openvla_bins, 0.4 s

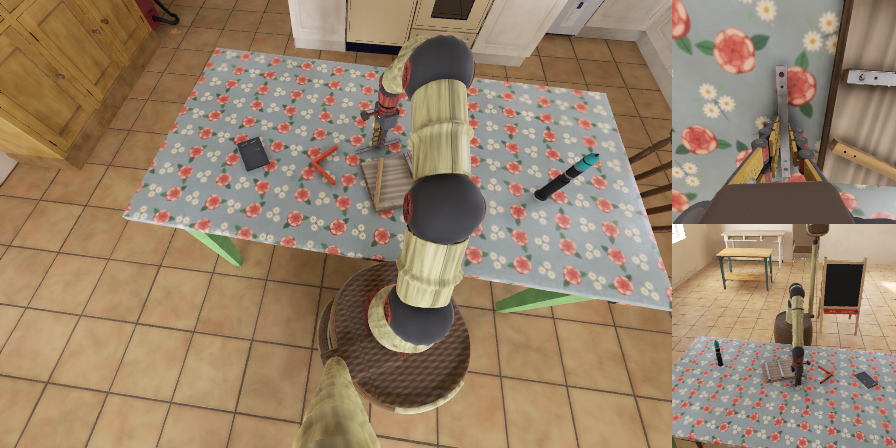R 175 -328 1061, 0 39 92, 33 87 -37, 14. Base. Camera 1623, 0 -40 -92

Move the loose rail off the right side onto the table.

128 130 131 128 128 128 0 128 128 128
